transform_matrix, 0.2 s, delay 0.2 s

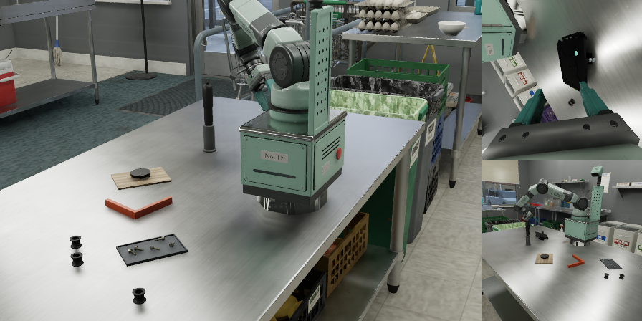R 257 -403 158, -60 31 -74, 66 -34 -67, 68. Camera -629 1469 713, 44 -83 -35, -88 -47 -2
matrix: 0.463 0.657 -0.595 0.257 0.887 -0.344 0.310 -0.403 -0.001 -0.671 -0.742 0.158; gripper: 0.068

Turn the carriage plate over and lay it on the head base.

matrix: 0.494 0.459 -0.739 0.257 0.870 -0.259 0.420 -0.407 0.001 -0.850 -0.527 0.101
